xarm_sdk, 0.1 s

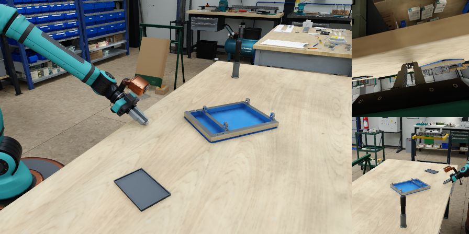R 584 255 21, 81 -8 -58, 9 100 -1, 18. Base. Camera 1029 -622 518, -29 85 -44, 94 33 0
arm.set_servo_cartesian([584.0, 255.0, 21.1, -179.3, 54.6, 175.2])
arm.set_gripper_position(137)
base.move(0.0, 0.0, 0.0)

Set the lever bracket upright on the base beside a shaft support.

arm.set_servo_cartesian([584.5, 254.6, 37.3, -179.7, 51.6, 172.9])
arm.set_gripper_position(0)
base.move(0.0, -0.1, 0.0)
